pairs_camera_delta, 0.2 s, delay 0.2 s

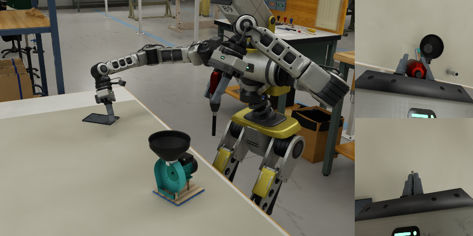R -272 3 1663, 25 97 -3, -7 -1 -100, 3. L 97 -62 1112, -43 90 12, -46 -33 82, 30. Base. Camera 724, 1 -93 -38

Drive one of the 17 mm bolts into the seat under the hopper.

R: position x=+42 y=+12 z=-83 rotation rx=-6.7 ry=+16.1 rz=-8.4 grip=+3 | L: position x=-69 y=-47 z=+34 rotation rx=-0.1 ry=+0.0 rz=+0.2 grip=-30 | base forward=+0 left=+0 turn_left=+0.0
